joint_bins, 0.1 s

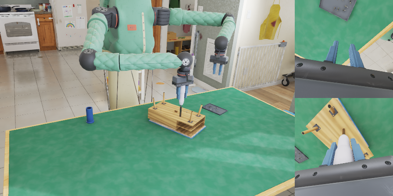R joints 71 27 -79 94 -107 93 65, 804 -21 208, 2 0 -100, 0 -100 0, 35. L joints 85 73 -97 123 82 -80 -13, 614 398 231, 0 0 -100, -89 -45 0, 28. Torso joints 763. Base. Camera 1829 -773 766, -81 42 -42, 45 89 2

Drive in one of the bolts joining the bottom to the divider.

128 128 128 128 128 128 128 1 128 128 128 128 128 128 128 65 128 128 128 128
